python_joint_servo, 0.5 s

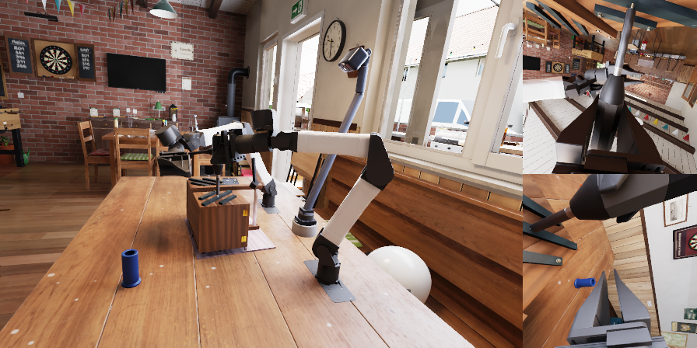R joints 24 33 68 20 29 69, 456 65 262, 2 97 -25, 13 25 96, 14. L joints 37 -24 117 9 89 0, 368 60 302, 77 -61 -20, 62 78 -1, 34. Camera 474 923 483, -28 -93 -24, -96 27 7
right.servo_j([0.425, 0.573, 1.195, 0.345, 0.510, 1.209])
right.gripper.move(0.014)
left.servo_j([0.653, -0.419, 2.039, 0.155, 1.552, 0.009])
left.gripper.move(0.034)

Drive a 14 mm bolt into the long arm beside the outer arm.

left.servo_j([0.653, -0.418, 2.039, 0.156, 1.553, 0.010])
left.gripper.move(0.023)
